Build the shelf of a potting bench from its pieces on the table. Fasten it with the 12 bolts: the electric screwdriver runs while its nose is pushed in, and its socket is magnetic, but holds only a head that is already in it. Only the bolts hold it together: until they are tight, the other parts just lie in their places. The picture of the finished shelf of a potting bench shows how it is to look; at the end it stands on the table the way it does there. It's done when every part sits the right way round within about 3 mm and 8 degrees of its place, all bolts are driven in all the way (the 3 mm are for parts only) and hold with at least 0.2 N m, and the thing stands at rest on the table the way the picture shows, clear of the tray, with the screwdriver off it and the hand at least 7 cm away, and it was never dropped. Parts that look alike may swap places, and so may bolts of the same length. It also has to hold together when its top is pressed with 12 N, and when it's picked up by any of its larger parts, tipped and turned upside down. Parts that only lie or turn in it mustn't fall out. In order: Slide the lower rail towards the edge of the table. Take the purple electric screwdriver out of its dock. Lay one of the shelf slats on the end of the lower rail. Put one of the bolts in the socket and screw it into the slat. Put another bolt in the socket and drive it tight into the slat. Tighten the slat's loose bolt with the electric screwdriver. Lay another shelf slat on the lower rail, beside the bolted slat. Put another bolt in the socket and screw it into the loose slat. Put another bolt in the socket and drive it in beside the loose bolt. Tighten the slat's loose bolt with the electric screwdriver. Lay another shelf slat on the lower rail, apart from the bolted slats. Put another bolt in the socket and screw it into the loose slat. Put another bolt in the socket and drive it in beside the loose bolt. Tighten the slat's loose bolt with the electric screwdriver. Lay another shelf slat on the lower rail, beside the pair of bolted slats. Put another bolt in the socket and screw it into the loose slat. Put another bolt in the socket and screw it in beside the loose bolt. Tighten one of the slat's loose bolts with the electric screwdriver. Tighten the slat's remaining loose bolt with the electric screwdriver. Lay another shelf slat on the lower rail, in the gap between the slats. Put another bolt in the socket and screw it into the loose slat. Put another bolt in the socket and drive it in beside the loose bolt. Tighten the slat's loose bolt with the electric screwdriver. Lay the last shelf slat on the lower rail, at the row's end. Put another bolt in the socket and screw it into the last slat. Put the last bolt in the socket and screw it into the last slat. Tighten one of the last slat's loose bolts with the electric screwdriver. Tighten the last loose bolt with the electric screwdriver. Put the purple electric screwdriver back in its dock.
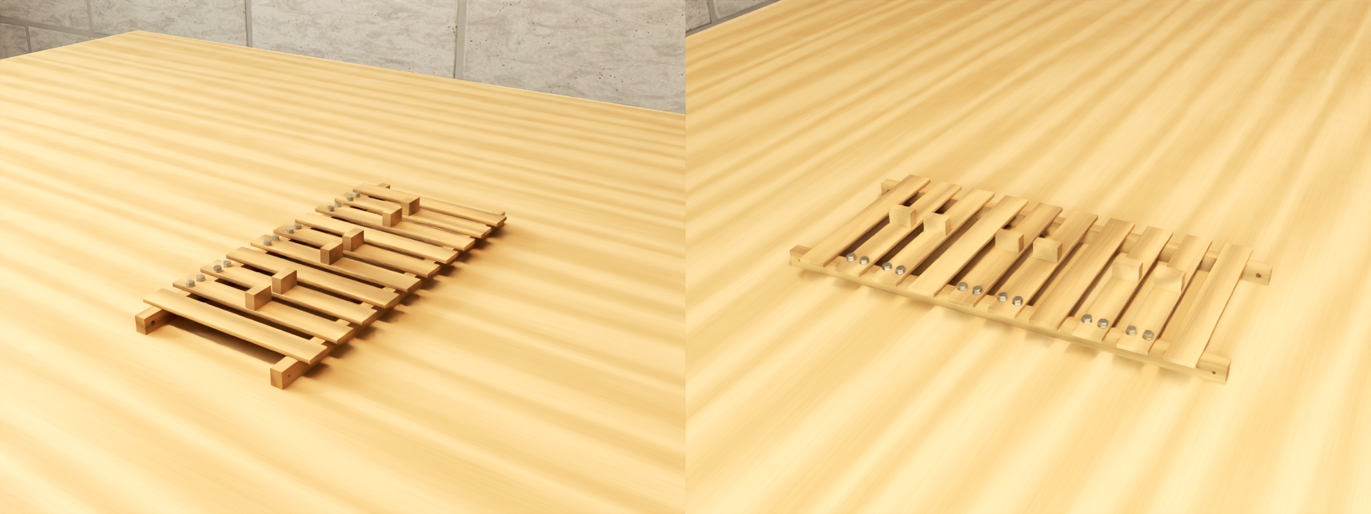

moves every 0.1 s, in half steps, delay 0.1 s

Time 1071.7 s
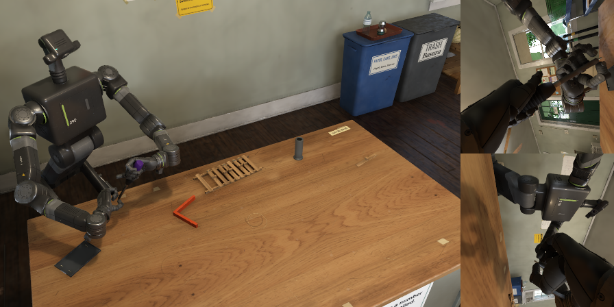C537 R372776558551546573439460568004t517533606i518560608m506543574r490540566l478539559e297749539 L389744542474521406587547487000t564404579i521471572m505473562r489475557l471455574e395751652

B511512520
B520523537
L513500506 B528532552
B534539563
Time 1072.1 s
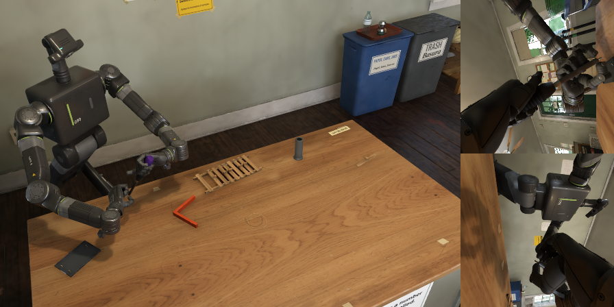C537 R386776565546546576434460564004t517533606i518560608m506543574r490540566l478539559e309749540 L404744550482521404588547493000t564404579i521471572m505473562r489475557l471455574e401751659

B537543569
B537543569
B534539564
B528532553
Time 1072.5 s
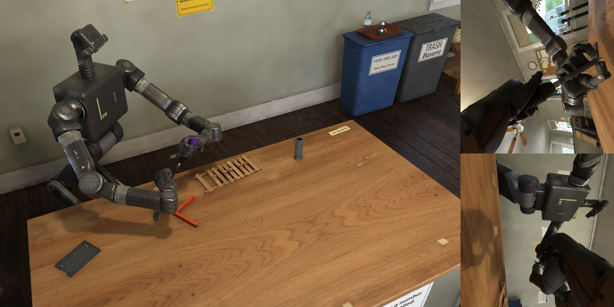C537 R425777590530546584423459550004t517533606i518560608m506543574r490540566l478539559e353749549 L446745578500521402587548510000t565404579i521471572m505473562r489475557l471455574e420751683

B520524539
B511513521
L492496498502500499500
hold
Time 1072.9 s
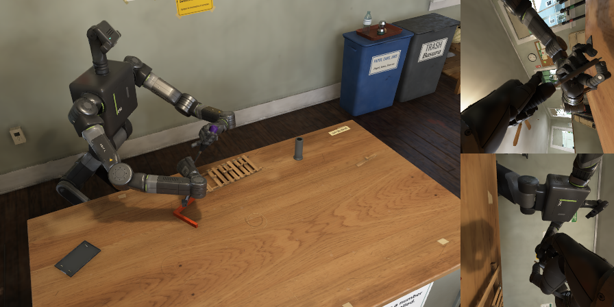C537 R442776605521547586419460542004t517533606i518560608m506543574r490540566l478539559e377749559 L464745596510520403586547518000t565404579i521471572m505473562r489475557l471455574e429751701

hold
hold
hold
hold
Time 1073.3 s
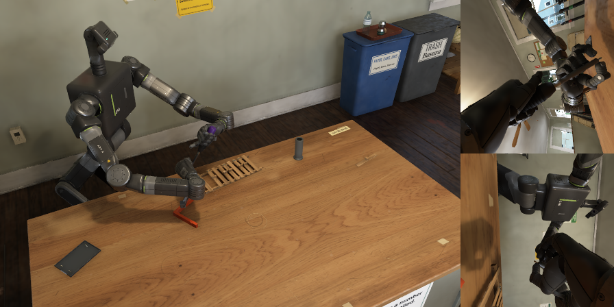C537 R441776603522546586419460542004t517533606i518560608m506543574r490540566l478539559e377749559 L462745594509521403586547519000t564404579i521471572m505473562r489475557l471455574e429750700

hold
hold
hold
hold
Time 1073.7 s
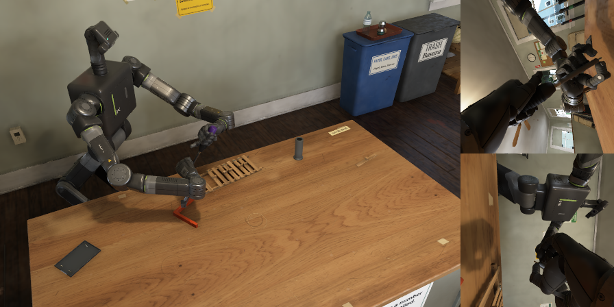C537 R441776604522546586419460542004t517533606i518560608m506543574r490540566l478539559e378749559 L462745594510521403586547519000t564404579i521471572m505473562r489475557l471455574e429750700

hold
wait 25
R495500503 L500492504
R488506507 L504486511
R484500500498502501500 L510482517504498500500
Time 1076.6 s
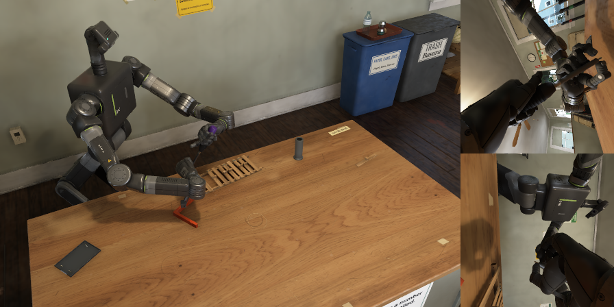C537 R440777604522546586419460542004t517533606i518560608m506543574r490540566l478539559e378749559 L463744595510521403586547519000t565404579i521471572m505473562r489475557l471455574e429750700

R486482480498504504500 L511484523512494497500
R495458468498512508500 L512490525519490493500
R506444478495522515500 L509496527527486491500
R517438493491530521500 L510500529533484490500
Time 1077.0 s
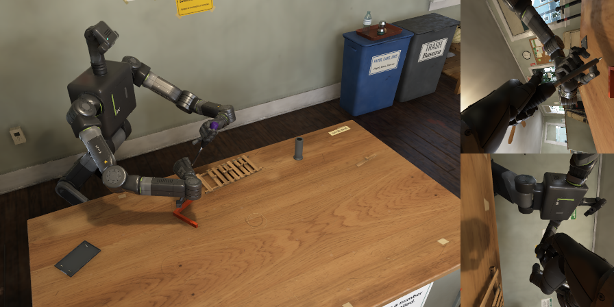C537 R439773600525548584423457547004t517533606i518560608m506543574r490540566l478539559e374749556 L465743599515529405586543526000t564404579i521471572m505473562r489475557l471455574e431749705

R521438500490532522500 L509500532535482489500
R522444501490532522500e478474471 L512500532532478488500
R523450503491532521500 L511504531530476487500
R521456504492532523500 L513504530527474487500
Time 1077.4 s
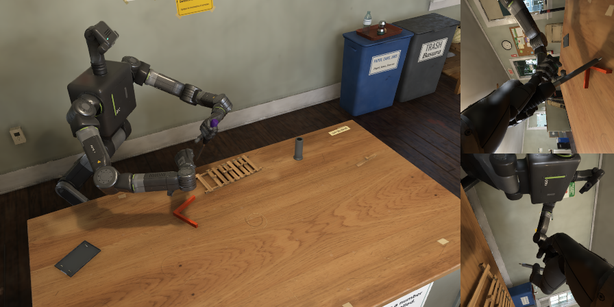C537 R444762599533559574442451565004t517533606i518560608m506543574r490540566l478539559e369745550 L469744605530547417584528546000t564404579i521471572m505473562r489475557l471455574e435744715

R519460505492534523500 L514506531524472486500
R516464504490534522500 L514508536521470485500
R517470506490534522500 L512510537518470483500
R519476505491532521500 L513512539514468480500
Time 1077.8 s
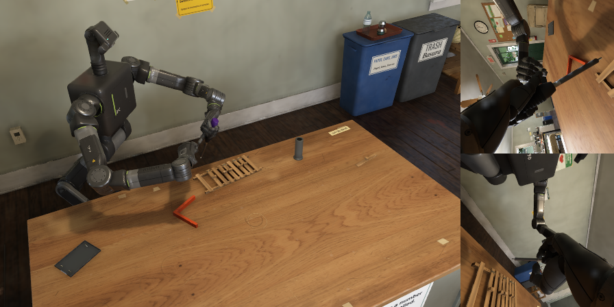C537 R448756599539569562467448579004t517533606i518560608m506543574r490540566l478539559e365740545 L472747611550555433575511565000t564404579i521471572m505473562r489475557l471455574e438738725

R521484504491532521500e491474484 L516512539510468478500
R523490503490534522500 L517514541505468476500
R520496502490534522500 L517514541500470477500
R519502505491532521500 L516518544495474475500
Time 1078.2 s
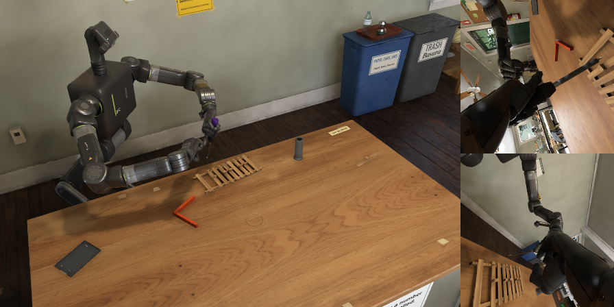C537 R452754598539579548494451587004t517533606i518560608m506543574r490540566l478539559e363735542 L477750619571549449560496580000t564404579i521471572m505473562r489475557l471455574e439735734

R520510502491532521500 L520514546490476471500
R523518503490534522500 L522520545488480472500
R523522503490534522500 L519530537489486477500
R522526506490532522500 L512538525491492484500
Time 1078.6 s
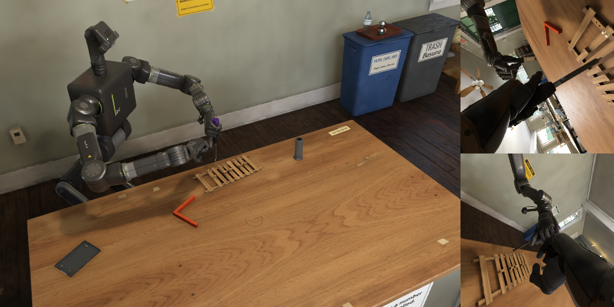C537 R456757598536587534520457588004t517533606i518560608m506543574r490540566l478539559e363732541 L481754627585532458546493588000t564404579i521471572m505473562r489475557l471455574e433744741

R522534506491532524500 L504540514495496491500
R523542503491532524500 L499530505
R523546500490534522500 L497514502
R523552500490534522500e524486509
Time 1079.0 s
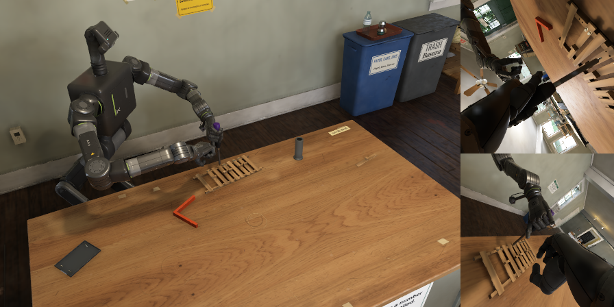C537 R461765598527594521545468583004t517533606i518560608m506543574r490540566l478539559e366730541 L483761630588525459543493590000t564404579i521471572m505473562r489475557l471455574e427752744

R523556503490532522500
R522564501490532522500
R521574504490532522500
R523578503490534522500
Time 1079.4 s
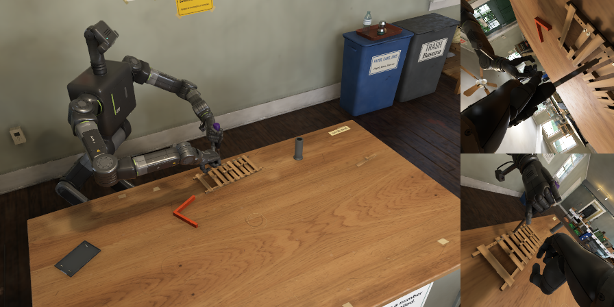C537 R465777597515598510567483572004t517533606i518560608m506543574r490540566l478539559e371728544 L483761630588526460543493590000t564404579i521471572m505473562r489475557l471455574e427752744

R523580503490532519500
R520572502491528517500e538512529
R514556501492522514500
R510530501494514510500
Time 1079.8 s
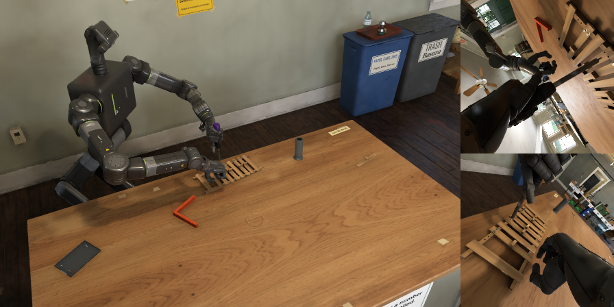C537 R469793598503600502581497558004t517533606i518560608m506543574r490540566l478539559e379731549 L483761630588526460543493590000t564404579i521471572m505473562r489475557l471455574e427753744

R503512501
hold
hold
hold
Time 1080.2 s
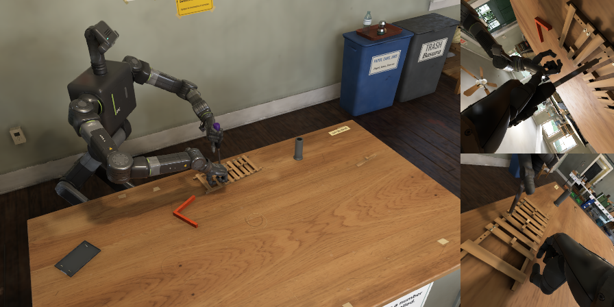C537 R470796597499600501584500554004t517533606i518560608m506543574r490540566l478539559e381731552 L483761630588526460543493590000t564404579i521471572m505473562r489475557l471455574e427753744

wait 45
L497498502
L494502501
L491504501
L488502500
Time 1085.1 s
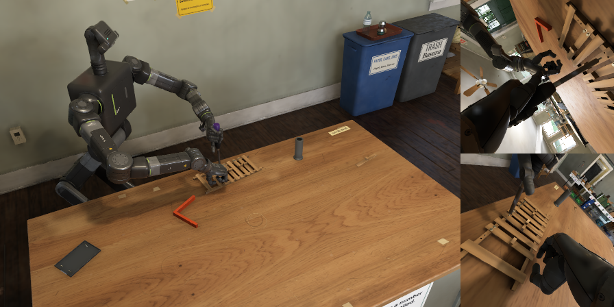C537 R470796597499600501584500554004t517533606i518560608m506543574r490540566l478539559e381731552 L482761630588526460543493590000t564404579i521471572m505473562r489475557l471455574e427753744

L490502499
L493502500
L497502499
L498502501
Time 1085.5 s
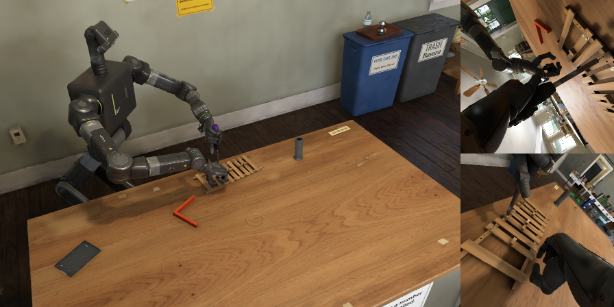C537 R470796597499600501584500554004t517533606i518560608m506543574r490540566l478539559e381731552 L481762630588526460543493590000t564404579i521471572m505473562r489475557l471455574e426755743

hold
hold
L498498501
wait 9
L499496503
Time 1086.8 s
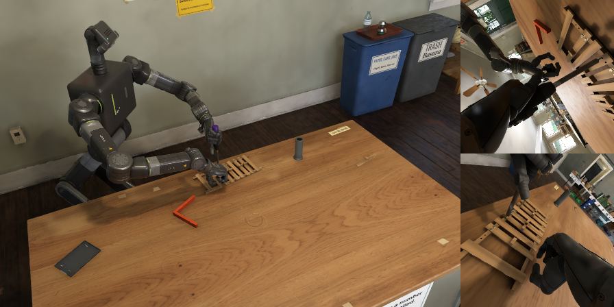C537 R470796597499600501584500554004t517533606i518560608m506543574r490540566l478539559e381731552 L481763630588526460543493590000t564404579i521471572m505473562r489475557l471455574e425755743

L500496504
L499498505e503494505
hold
L498496504
hold
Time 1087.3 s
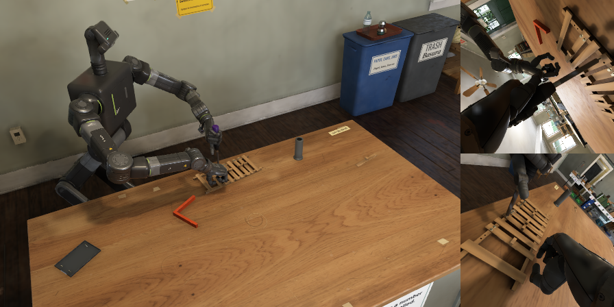C537 R470796597499600501584500554004t517533606i518560608m506543574r490540566l478539559e381731552 L481763630588526460543493590000t564404579i521471572m505473562r489475557l471455574e426754744

L498496501
L499498498
hold
hold
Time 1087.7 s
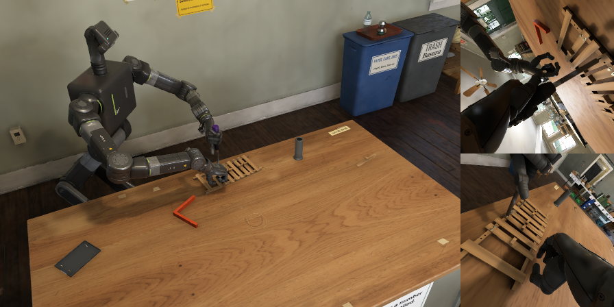C537 R470796597499600501584500554004t517533606i518560608m506543574r490540566l478539559e381731552 L481763630588526460543493590000t564404579i521471572m505473562r489475557l471455574e426754744

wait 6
L496498500
hold
L495500499
L496502500
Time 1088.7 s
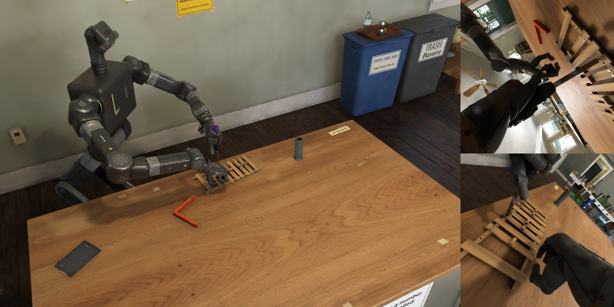C537 R470796597499600501584500554004t517533606i518560608m506543574r490540566l478539559e381731552 L481764630588526460543493590000t564404579i521471572m505473562r489475557l471455574e425755744

L497504499
L500504500
hold
hold
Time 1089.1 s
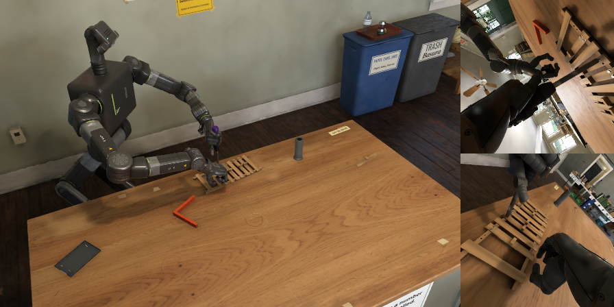C537 R470796597499600501584500554004t517533606i518560608m506543574r490540566l478539559e381731552 L481764629588526460543493590000t564404579i521471572m505473562r489475557l471455574e425755743

hold
hold
L498502501
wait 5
L497500499
L498500501
L499498503
L499500505
hold
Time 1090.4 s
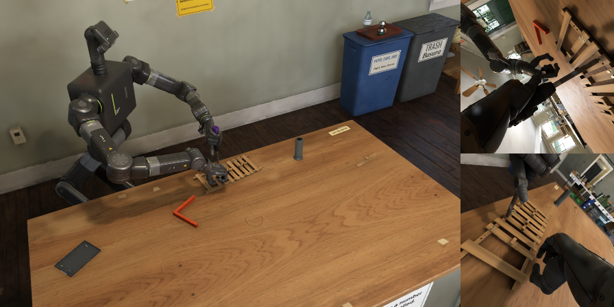C537 R470796597499600501584500554004t517533606i518560608m506543574r490540566l478539559e382731552 L481764629588526460543493590000t564404579i521471572m505473562r489475557l471455574e425755743

L495500503
L494500501
L495500499
L496500498
